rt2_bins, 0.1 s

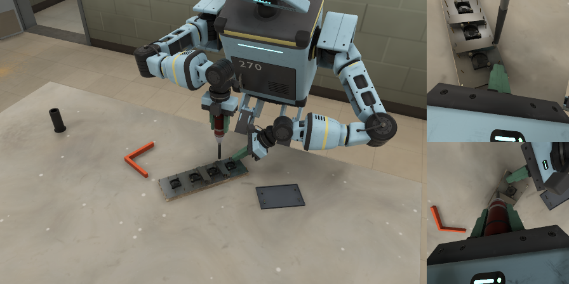R 456 -33 176, 1 0 -100, -1 100 0, 36. L 421 19 30, 27 -69 -67, -93 -36 -1, 0. Base. Camera 1352 357 921, -70 -32 -64, -42 91 0

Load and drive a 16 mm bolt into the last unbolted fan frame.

0 128 128 130 128 128 128 193 128 129 135 128 128 128 223 128 128 128
